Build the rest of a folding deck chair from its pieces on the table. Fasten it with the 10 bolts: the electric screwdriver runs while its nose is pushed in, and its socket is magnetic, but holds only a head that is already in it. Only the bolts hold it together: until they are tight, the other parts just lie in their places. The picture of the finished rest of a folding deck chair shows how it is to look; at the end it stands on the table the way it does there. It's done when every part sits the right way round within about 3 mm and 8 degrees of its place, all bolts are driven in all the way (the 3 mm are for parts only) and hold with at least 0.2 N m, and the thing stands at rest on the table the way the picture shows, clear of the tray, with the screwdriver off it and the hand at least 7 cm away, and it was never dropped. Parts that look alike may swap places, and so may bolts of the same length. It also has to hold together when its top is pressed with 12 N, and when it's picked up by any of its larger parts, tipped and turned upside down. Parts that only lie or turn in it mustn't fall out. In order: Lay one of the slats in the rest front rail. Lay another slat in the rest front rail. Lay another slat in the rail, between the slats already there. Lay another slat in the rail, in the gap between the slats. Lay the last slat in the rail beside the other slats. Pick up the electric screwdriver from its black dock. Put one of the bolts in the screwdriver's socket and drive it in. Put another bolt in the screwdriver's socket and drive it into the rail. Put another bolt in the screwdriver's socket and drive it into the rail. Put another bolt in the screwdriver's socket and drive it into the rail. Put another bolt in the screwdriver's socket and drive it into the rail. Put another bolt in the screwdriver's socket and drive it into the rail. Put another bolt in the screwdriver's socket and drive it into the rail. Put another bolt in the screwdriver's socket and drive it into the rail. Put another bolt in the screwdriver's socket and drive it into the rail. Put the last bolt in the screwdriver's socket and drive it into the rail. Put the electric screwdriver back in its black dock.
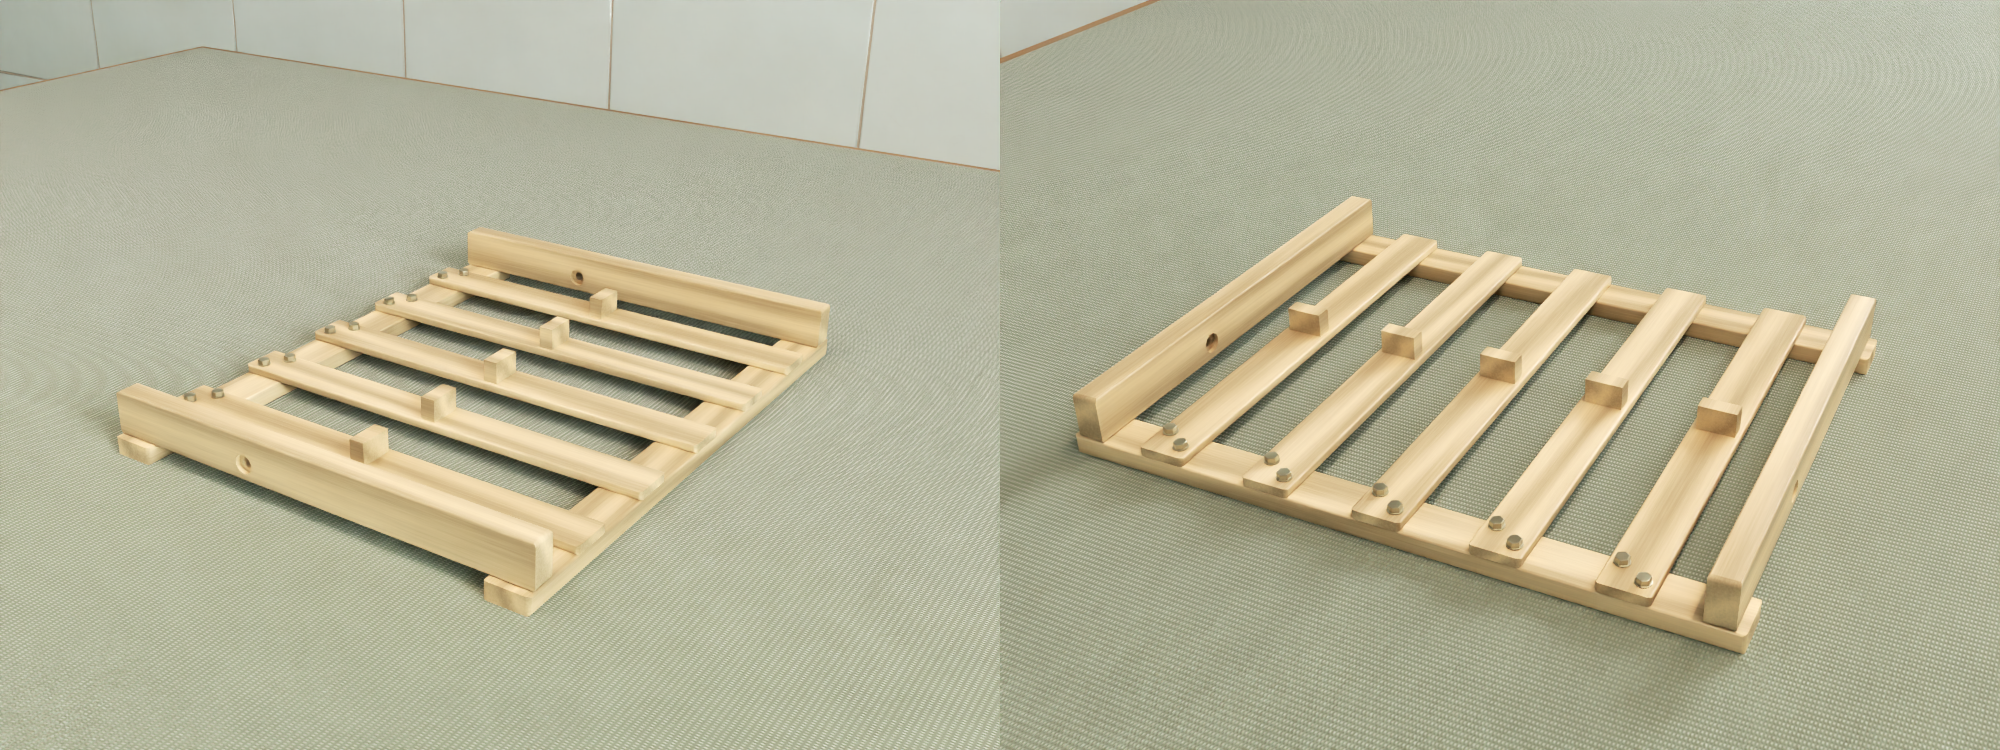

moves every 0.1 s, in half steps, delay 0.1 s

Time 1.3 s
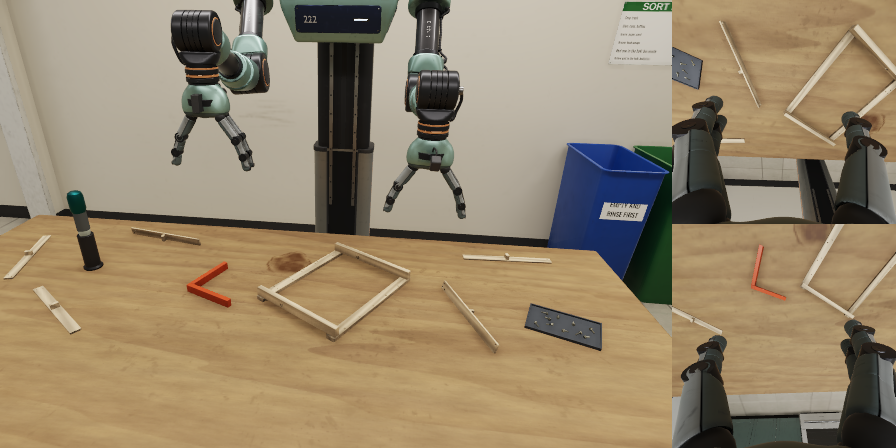C525 R438563458499600500599501489126t500425646i512574647m488574647e446530533 L547586454500600502401500512126t500575645i512426647m488426647e557541533

R500498502 L500498502
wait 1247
R501500504 L500500502
R501512504e500512498 L500512502e499512496
R501528504e500530498 L501528504e499530496
R498544502e497546496 L501544504e499548496
R498552500e497552496 L500550502e499554496
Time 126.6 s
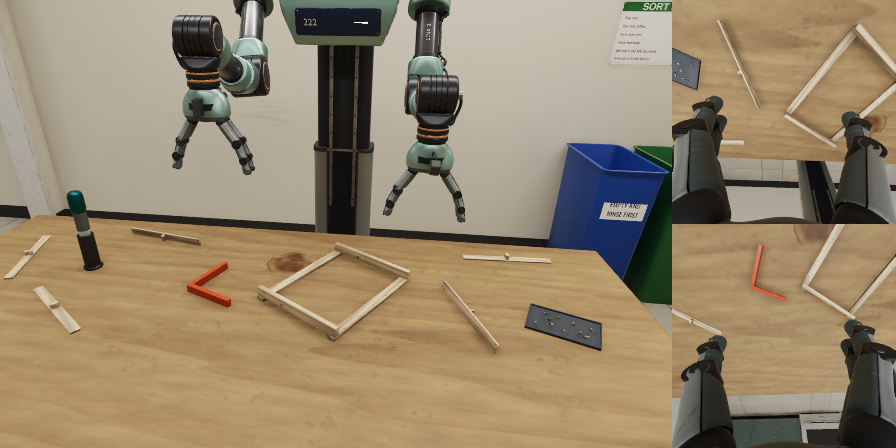C525 R439566458499600500599501489126t500425646i512574647m488574647e446533533 L547590454500600502401500512126t500575645i512426647m488426647e557544533

R500554502e499556496 L498554500e499556496
R500550502e499554496 L498552502e499556496
R500538502e499546494 L500538502e499548494
R500522502 L501522504
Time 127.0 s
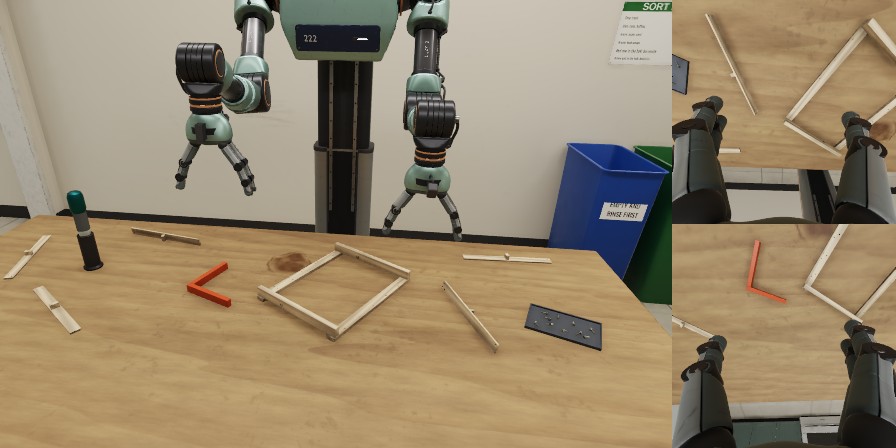C525 R438577458499600500599501489126t500425646i512574647m488574647e446543534 L547601454500600501401499512126t500575645i512426647m488426647e557554533

hold
hold
hold
L500498502
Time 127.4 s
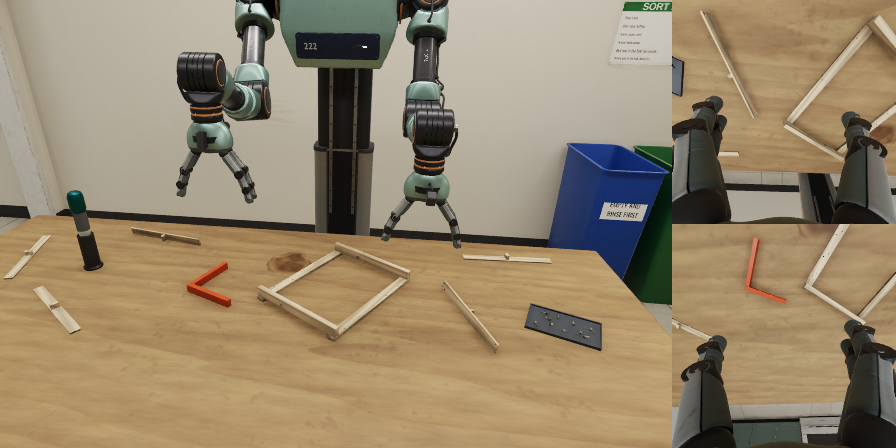C525 R439580457499600500599501489126t500425646i512574647m488574647e446547533 L547604454500600502401500512126t500575645i512426647m488426647e557557533

hold
hold
Lt500498500i500502500m500502500
L507502507500506500500t500495500i500505500m500505500
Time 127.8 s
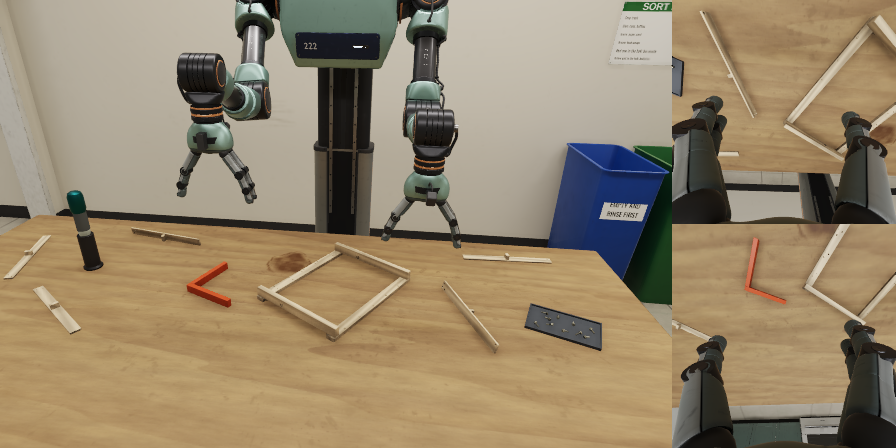C525 R439580458499600500599501489126t500425646i512574647m488574647e446547533 L547604454500600502401500512126t500575645i512426647m488426647e557557533

L514506514500514500500t500494500i500506500m500506500
L530512526500528500500t500491500i500506500m500506500
L546518537500544500500t500493502i500505501m500505501
L562528549500558500500t500487503i500510502m500510502
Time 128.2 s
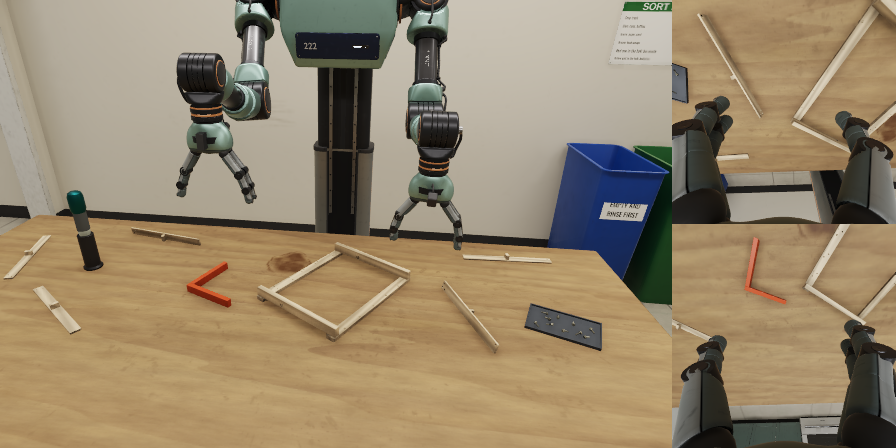C525 R438580458499600500599501489126t500425646i512574647m488574647e446547533 L551606457500600502403500526116t500566646i512434647m488434647e559559535

R501498504 L572532558500568500500t500480503i500516503m500516503
L576534559500572500500t500482501i500515502m500515502
L578534561500574500500t500484500i500514501m500514501
L578536561500576502500t500492499i500508500m500508500
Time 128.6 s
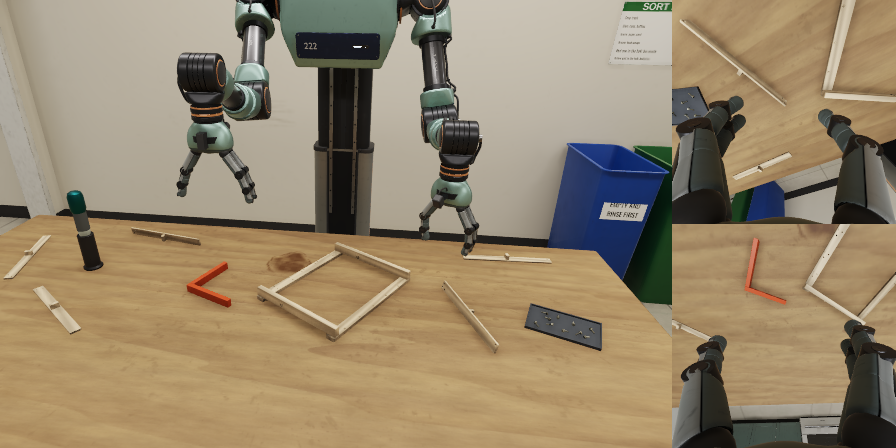C525 R439580458499600500599501489126t500425646i512574647m488574647e446547534 L565612468501600501426500568081t500547649i512449650m488449650e572563546

L579536563500576502500t500490498i500509499m500509499
L581534562500576500500t500492497i500508498m500508498
L580534560500576500500t500488496i500512497m500512497
L578534561500574500500t500481494i500520495m500520495
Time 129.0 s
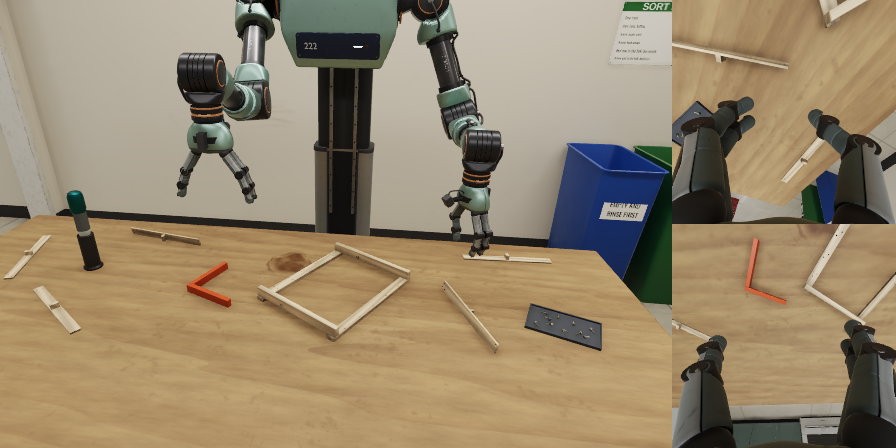C525 R439580458499600500599501489126t500425646i512574647m488574647e446547533 L581620480501600501471500596058t500535646i512460648m488460648e589562559

L577534563500574500500t500478493i500522495m500522495
L577534563500574500500t500484495i500517496m500517496
L577534563500576500500t500487496i500515497m500515497
L576534561500576500500t500493499i500509499m500509499
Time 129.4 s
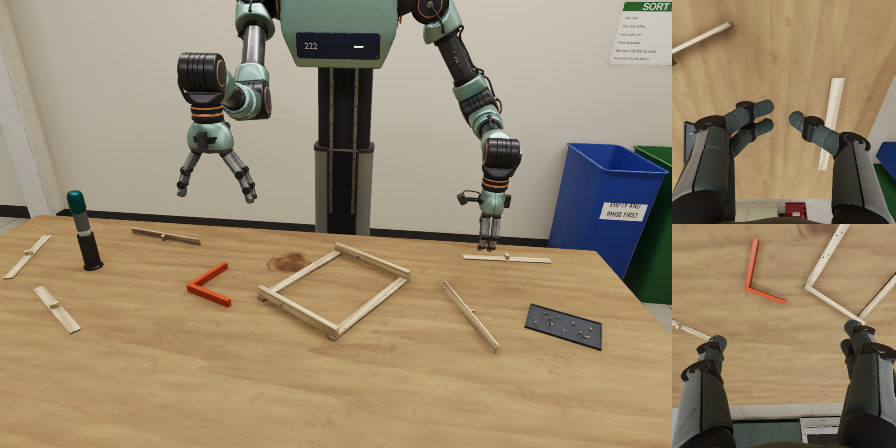C525 R439580458499600500599501489126t500425646i512574647m488574647e446547533 L595626491501600500517500599016t500514640i512481643m488481643e605556570

L574532561500574500500t500491498i500510498m500510498
L576534561500574500500t500491498i500509498m500509498
L571532556500570500500t500492498i500508498m500508498
L560532549500560500500t500496500i500505500m500505500
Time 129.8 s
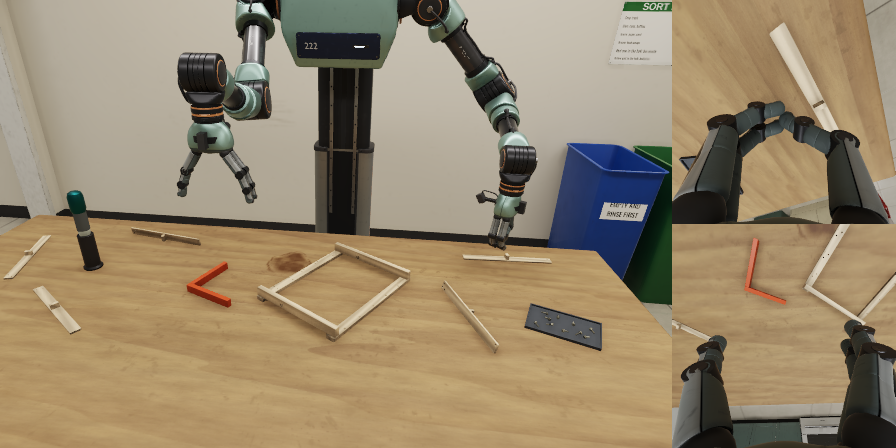C525 R439580458499600500599501489126t500425646i512574647m488574647e446547533 L613635505501600500569499572000t500503638i512494641m488494641e617547578

L544528538498546500500t500515507i500490505m500490505
L528522526498530500500t500515507
L514514514500516500500
L505506507
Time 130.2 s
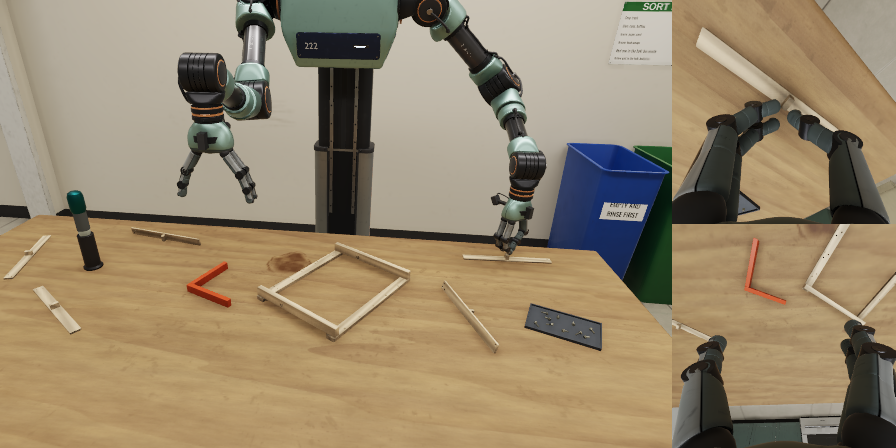C525 R439580458499600500599501489126t500425646i512574647m488574647e446547533 L621640511501600498587500550007t500512643i512488645m488488645e621542581

L498500502500502498500
L498498502
hold
hold
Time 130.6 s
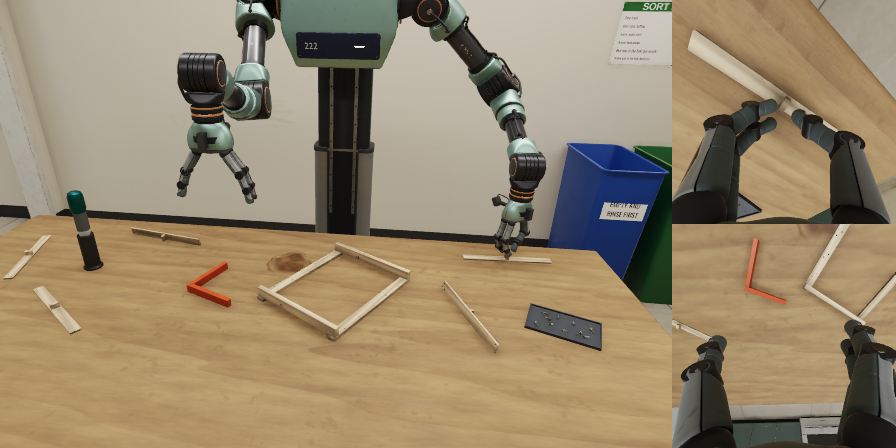C525 R439580458499600500599501489126t500425646i512574647m488574647e446547533 L622641512501600499588499548016t500517645i512485646m488485646e620543581

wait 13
L498500502
L500506502
L501512504
L501516504
L500516502
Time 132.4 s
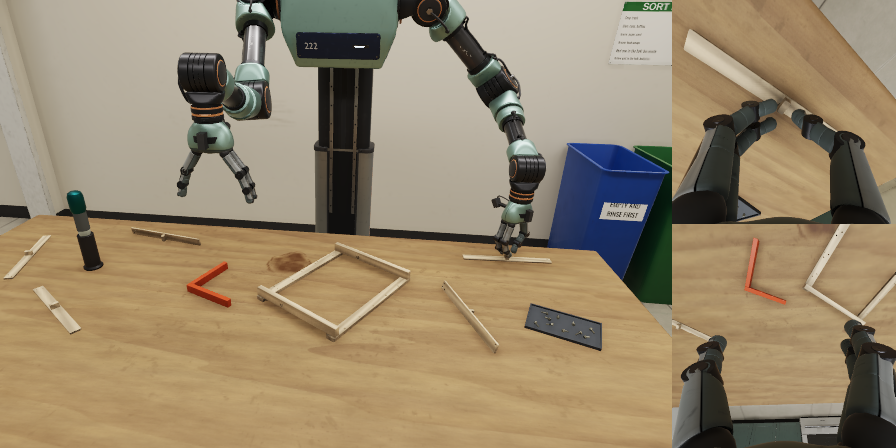C525 R439580458499600500599501489126t500425646i512574647m488574647e446547533 L622642512501600499588499548016t500517645i512484646m488484646e619544581

L500512502
L498508502
hold
hold
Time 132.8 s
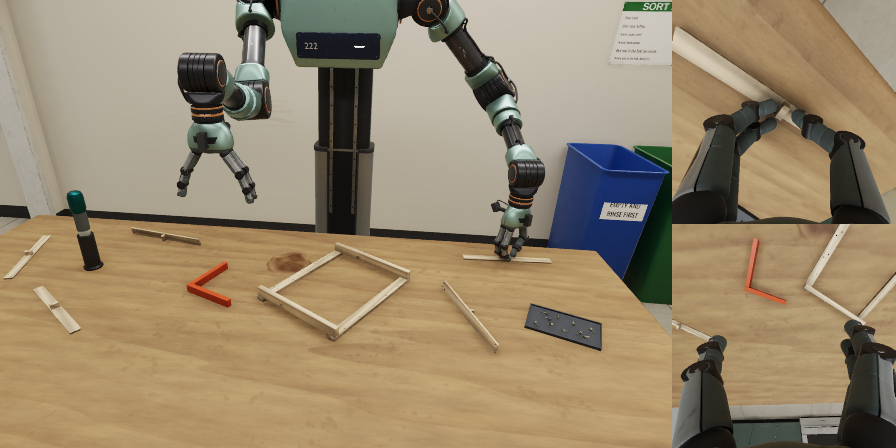C525 R439580458499600500599501489126t500425646i512574647m488574647e446547533 L622646512501600499588499548016t500517645i512484646m488484646e617546580

Lt500497500i500502500m500502500
Lt500496500i500504500m500504500
Lt500496500
Lt500496500i500504500m500504500
Lt500496500i500504500m500504500
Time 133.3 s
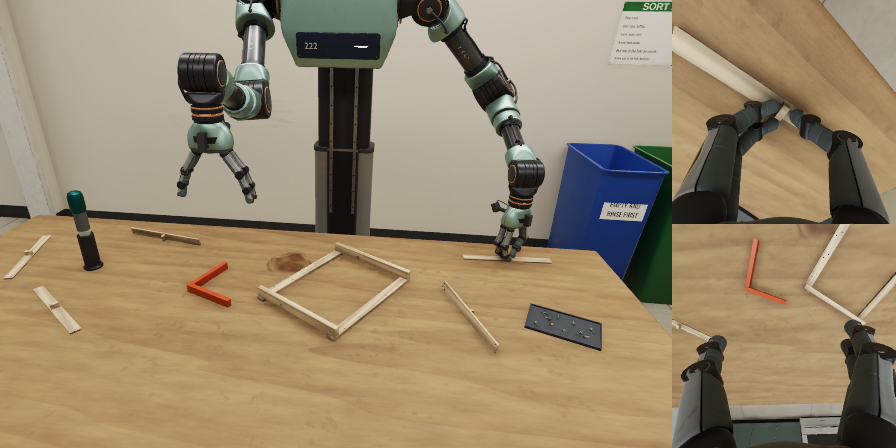C525 R439580458499600500599501489126t500425646i512574647m488574647e446547533 L622646513502600499588499548010t500514645i512487646m488487646e617546580

Lt500495500i500504500m500504500
Lt500495500i500499500m500504500
Lt500495500i500499500m500504500
Lt500501500m500504500
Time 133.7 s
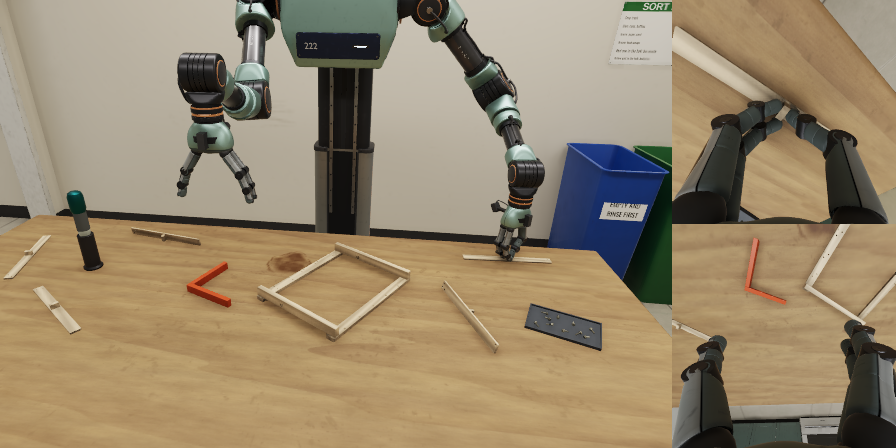C525 R439580458499600500599501489126t500425646i512574647m488574647e446547533 L622646512502600499588499548002t500510645i512490647m488492646e617546580

Lt500498499i500503500m500501500
Lt500495497i500505498m500502498
L498498502t500495498
Lt500495498i500504499m500502499
hold
L498496502i500504499
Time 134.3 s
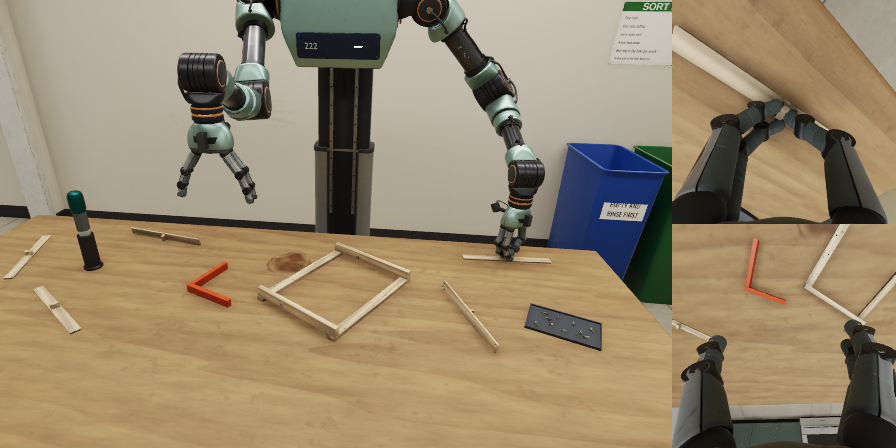C525 R439580458499600500599501489126t500425646i512574647m488574647e446547533 L622646512501600499588499548000t500508645i512490646m488494645e617546580

hold
hold
hold
hold
hold
Li500505498
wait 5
Lm500500501
hold
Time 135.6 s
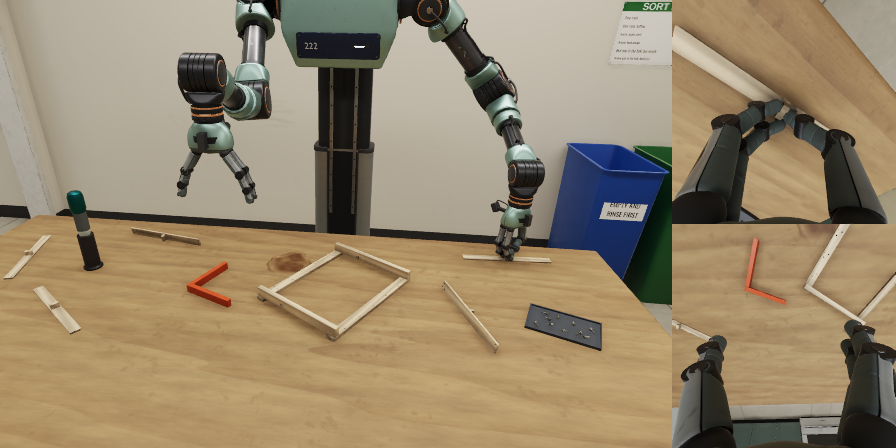C525 R439580458499600500599501489126t500425646i512574647m488574647e446547533 L622646513501600499588499548000t500508645i512490646m488495645e617546580

Lm500501500
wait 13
Li500506498
hold
hold
L498496502
L498490502
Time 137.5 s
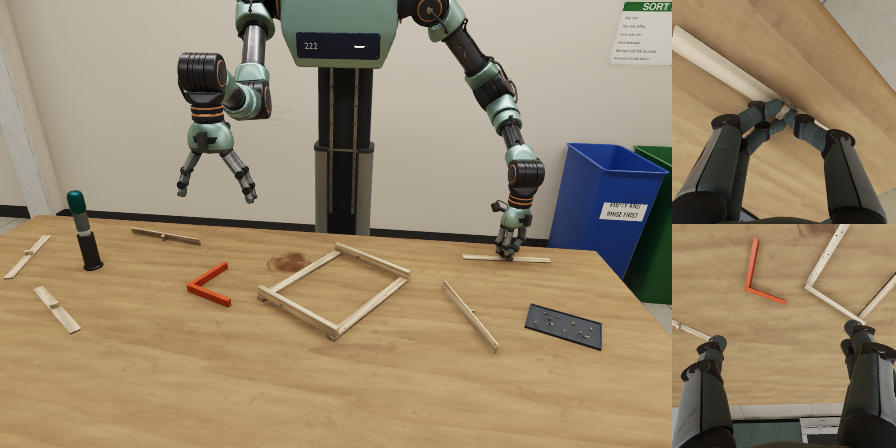C525 R439580458499600500599501489126t500425646i512574647m488574647e446547533 L622646513501600499588499548000t500508645i512490646m488495646e617546580

L498484502
L498470502500498500500
L494458503500494500500
L484454500500482500500
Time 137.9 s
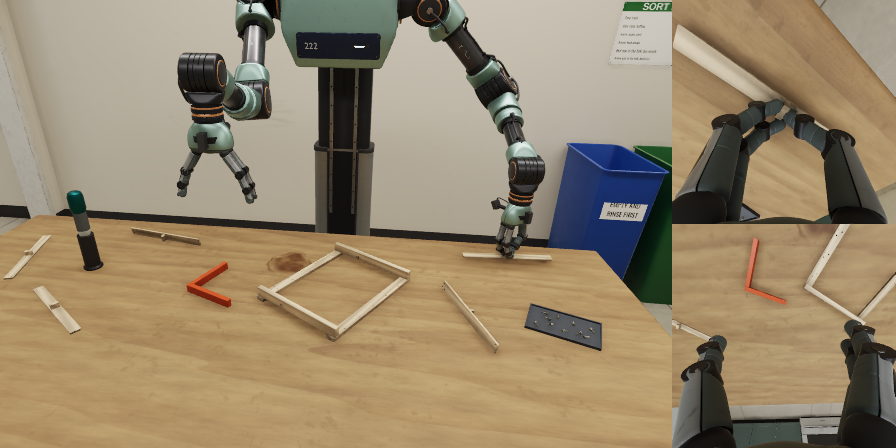C525 R439580458499600500599501489126t500425646i512574647m488574647e446547533 L622643513501600499588499548000t500508645i512490646m488495646e619544581

L471458498500466500500
L459468496500450500500
L450478494500436500500
L444484493500428502500
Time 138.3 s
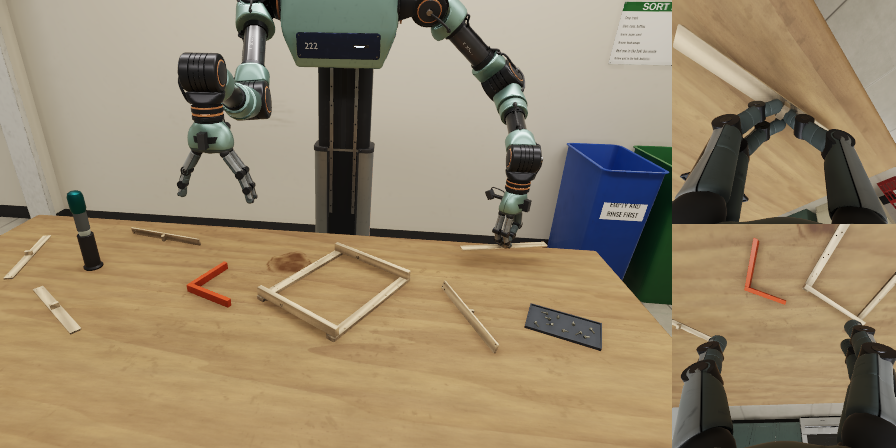C525 R439580458499600500599501489126t500425646i512574647m488574647e446547533 L617635512502600499575499566000t500508645i512490646m488495646e623539582

L442484493500426500500
L446486494500430500500
L446488494500434500500
L457490495500446500500
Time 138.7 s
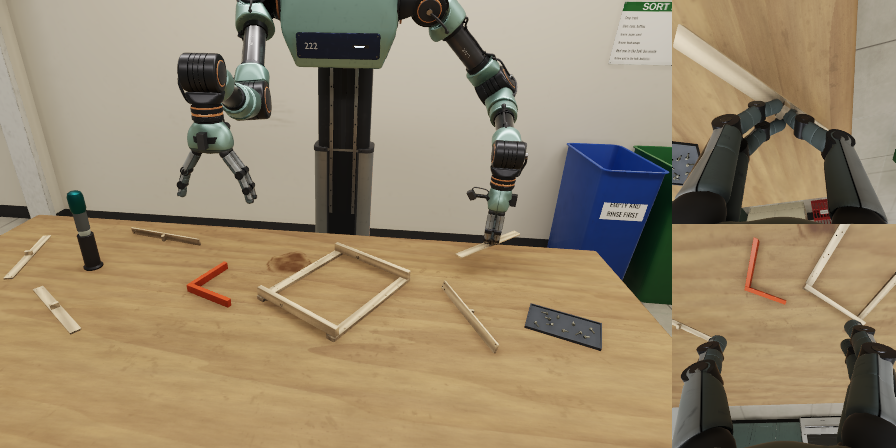C525 R439580458499600500599501489126t500425646i512574647m488574647e446547533 L606632510502600500534499594000t500508645i512490646m488495646e619544583

L469492497500462500500
L486496500500480500500
hold
L498498502
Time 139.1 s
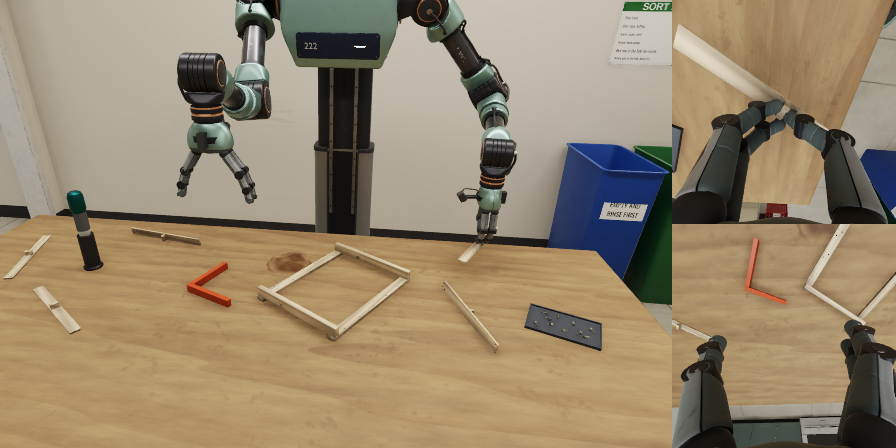C525 R439580458499600500599501489126t500425646i512574647m488574647e446547533 L600631508501600501506499600000t500508645i512490646m488495646e615548584

hold
hold
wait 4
Lt500496499
hold
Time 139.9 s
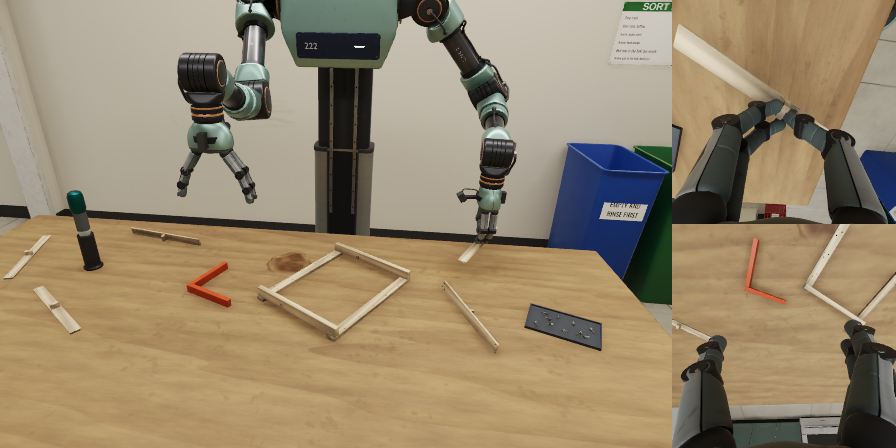C525 R439580458499600500599501489126t500425646i512574647m488574647e446547533 L600631509501600501505499600000t500508645i512490646m488495646e615548584

hold
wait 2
Lm500500499
hold
hold
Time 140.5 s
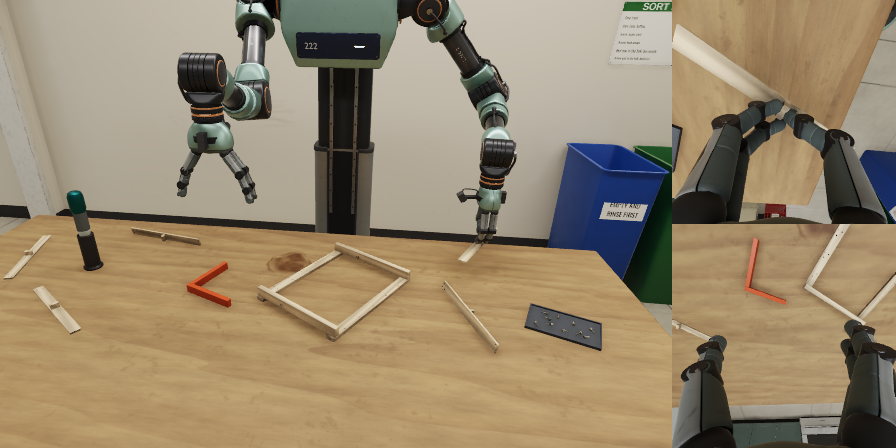C525 R439580458499600500599501489126t500425646i512574647m488574647e446547533 L600631509501600501506499600000t500508645i512490647m488495646e615548584

Li500506497
B503494500
B510485500
Lm500500501 B517473500
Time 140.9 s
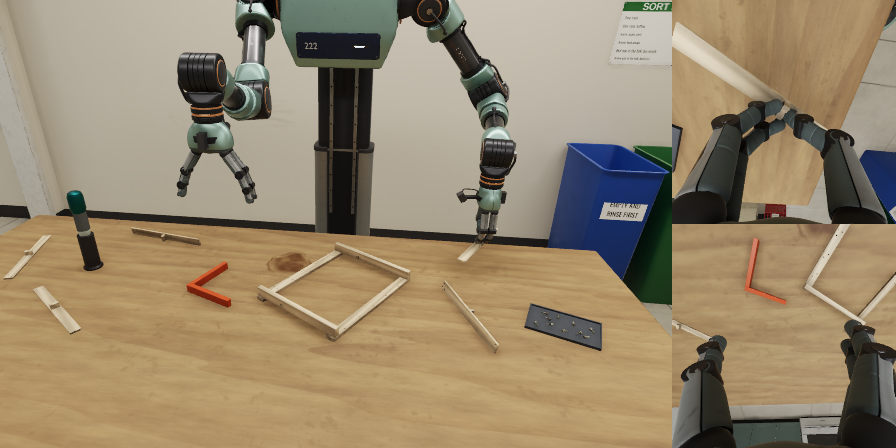C525 R438580458499600500599501489126t500425646i512574647m488574647e445547533 L599631508501600501506499600000t500508645i512490646m488495645e614548583

B524462500
B528454500
B532448500
B535443499
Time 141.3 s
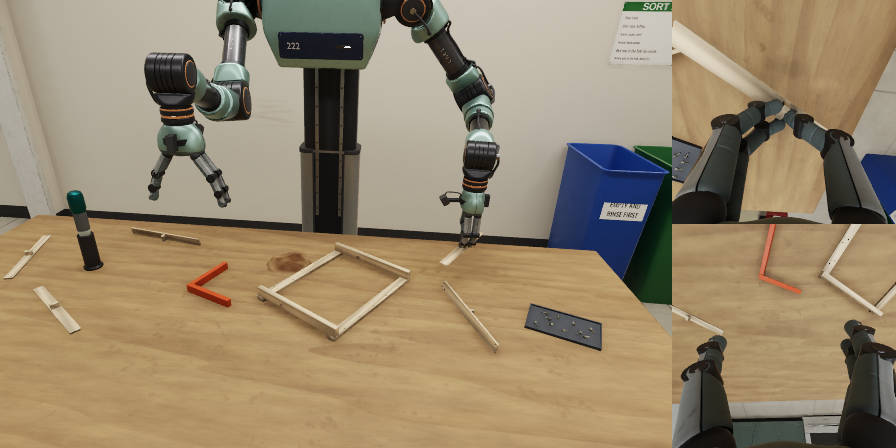C525 R426580452499600500599501489126t500425646i512574647m488574647e430547526 L587631503501600501505499600000t500508645i512490646m488495646e599548576

B535444500
B535444500
B533448500
B529454499
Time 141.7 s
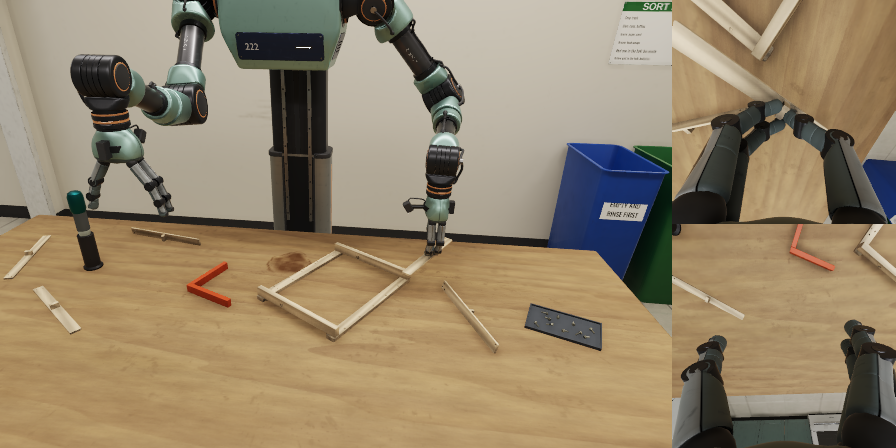C525 R398580439499600500599501489126t500425646i512574647m488574647e405547515 L559631490501600501506499600000t500508645i512490646m488495646e574548565

B524461500
Lt500496498 B517471500
B511482500
hold
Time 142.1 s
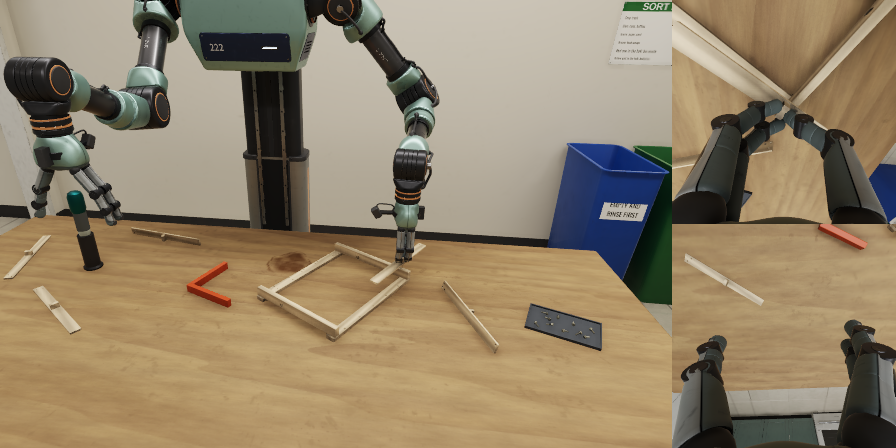C525 R379581431500600501599500489126t500425646i512574647m488574647e388547507 L541631482502600501506499600000t500508645i512490646m488495646e557548557

hold
hold
hold
hold
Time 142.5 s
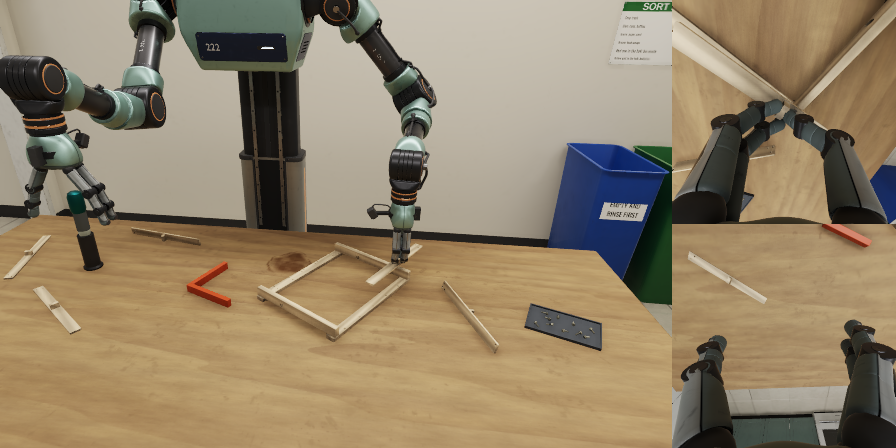C525 R379580431499600500599501488126t500425646i512574647m488574647e386547506 L540631481501600501506499600000t500508645i512490646m488495646e555548556

hold
hold
hold
hold
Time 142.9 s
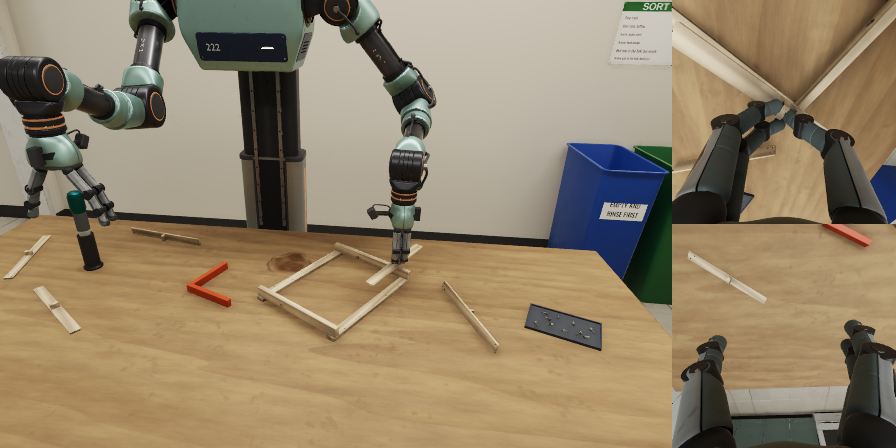C525 R378581430499600500599501488126t500425646i512574647m488574647e386547506 L539631481501600501506499600000t500508645i512490646m488495646e555548556

hold
hold
hold
hold
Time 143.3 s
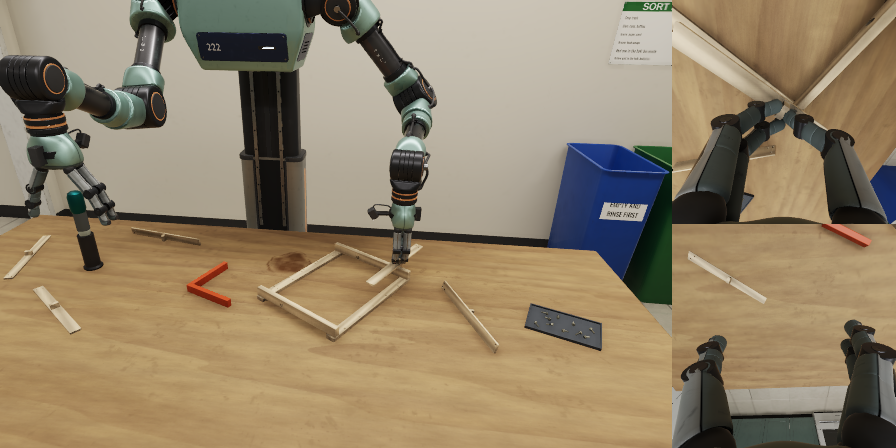C525 R379580430499600500599501488126t500425646i512574647m488574647e386547506 L540631481501600501506499600000t500508645i512490646m488495646e555548556

hold
hold
hold
hold
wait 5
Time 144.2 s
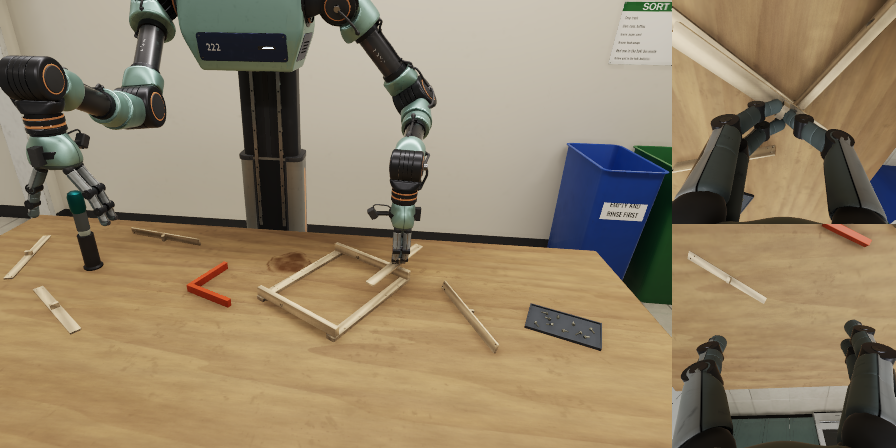C525 R379580430499600500599501488126t500425646i512574647m488574647e386547506 L540631481501600501506499600000t500508645i512490646m488495646e555548556

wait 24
L496498503500496500500t500497499i500505498
L490498504500488500500t500498499m500499500
L483500505500478500500i500504499
L472500504500462498500t500498499
L462502506500448498500t500498499
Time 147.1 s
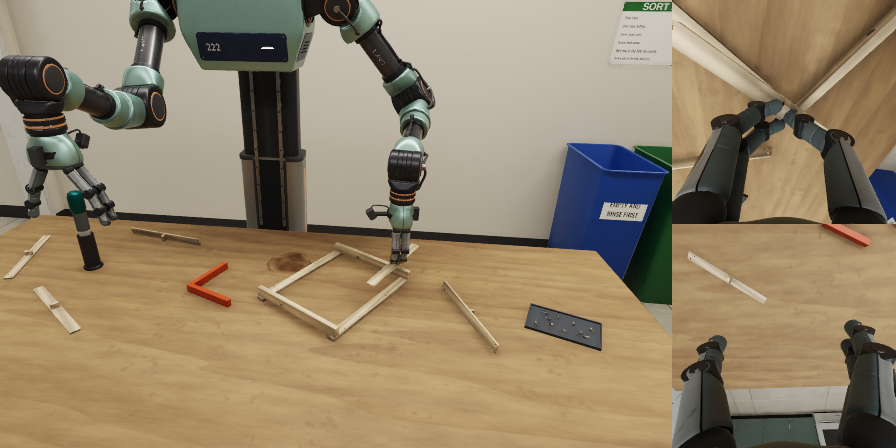C525 R379580430499600500599501488126t500425646i512574647m488574647e386547506 L538631481501600501498499600000t500508645i512490646m488494646e554549556

L453502507500436498500t500499500i500504499
L449504510498430498500i500503499
L449504510498428498500
L449504510500428498500
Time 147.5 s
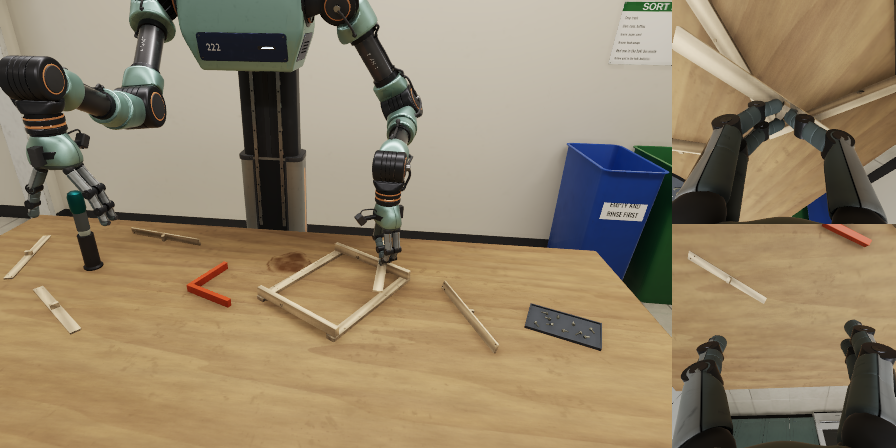C525 R379580430499600500599501488126t500425646i512574647m488574647e386547506 L530632482502600501456500590000t500509646i512490647m488494646e545554559

L449504508500428498500
L449506510498428498500
L451506510498428498500
L453510509498432498500
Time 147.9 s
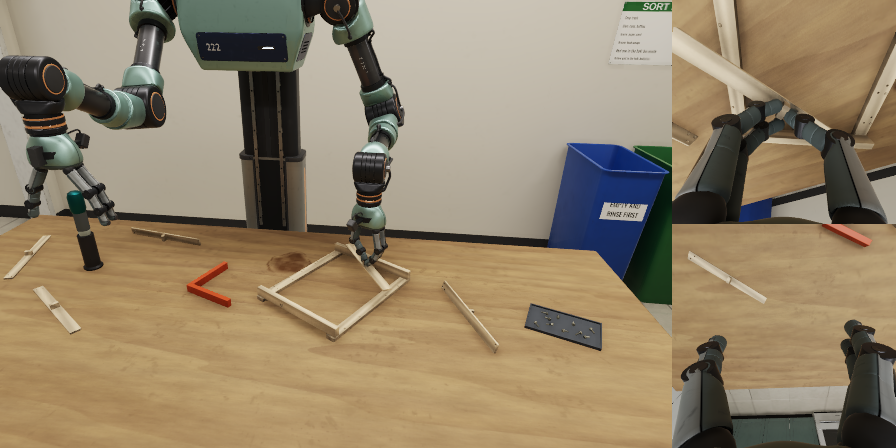C525 R379580430499600500599501488126t500425646i512574647m488574647e386547506 L520634484502600501418501557000t500509646i512490647m488494646e534560561

L459514507498442498500
L469520507500454498500
L479524505500468500500
L488522504500482500500
